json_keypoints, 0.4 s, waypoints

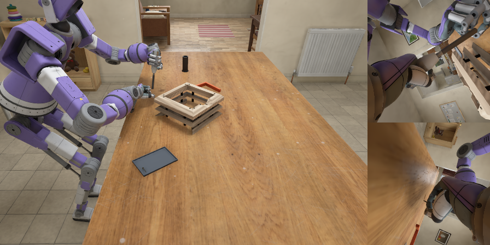R 468 104 31, 79 47 -40, -53 85 -4, 0, tips 18 39 106, 19 52 107, 7 43 70, -10 41 62. L 529 92 206, 72 -70 -5, 68 71 -16, 0, tips 35 -64 102, 20 -38 68, 6 -37 67, -9 -33 63. Base. Camera 605 -1076 638, 2 83 -56, 100 -2 1
{"right": {"points": [373.4, 47.6, 79.1, 473.5, 95.2, 31.9, 462.9, 112.2, 31.0], "thumb": [17.6, 39.1, 106.2], "index": [19.2, 51.8, 107.2], "middle": [6.6, 43.2, 69.6], "ring": [-9.9, 41.1, 62.4]}, "left": {"points": [442.7, 175.5, 211.3, 535.4, 98.9, 204.0, 521.7, 84.7, 207.1], "thumb": [34.7, -63.7, 102.3], "index": [20.4, -37.6, 67.9], "middle": [6.1, -36.7, 67.4], "ring": [-9.1, -33.3, 62.6]}, "base": [0.0, 0.0, 0.000]}

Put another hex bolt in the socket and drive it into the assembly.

{"right": {"points": [371.9, 47.8, 74.3, 472.5, 95.1, 28.0, 462.1, 112.2, 27.2], "thumb": [17.6, 40.0, 105.2], "index": [19.1, 50.7, 106.6], "middle": [6.5, 43.3, 69.9], "ring": [-9.9, 41.1, 62.5]}, "left": {"points": [442.3, 175.1, 210.4, 534.9, 98.5, 201.6, 521.2, 84.3, 204.8], "thumb": [33.9, -65.1, 101.6], "index": [20.4, -44.6, 58.9], "middle": [5.0, -45.7, 58.4], "ring": [-9.9, -43.3, 51.5]}}
